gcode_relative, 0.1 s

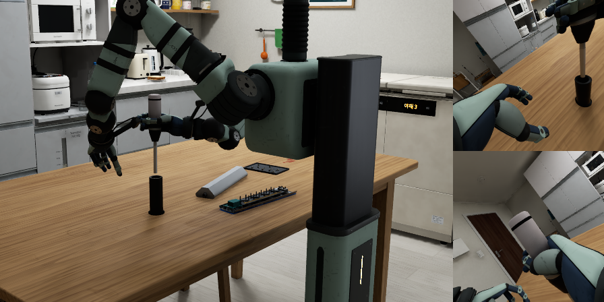R 445 160 1038, 12 99 3, 98 -13 12, 0, tips 14 47 100, 18 60 105, 4 35 101, -9 42 98. L 441 277 924, -6 -37 -93, -99 17 0, 55, tips 13 -6 104, 20 -73 105, 6 -73 105, -9 -34 55. Base. Camera -766 1222 1326, 63 -74 -23, -76 -65 1

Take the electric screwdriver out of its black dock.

T1 G91 G1 X0.0 Y0.3 Z-2.9
T2 G91 G1 X0.0 Y0.0 Z0.0 A0.0 B0.0 C0.0 S55.1
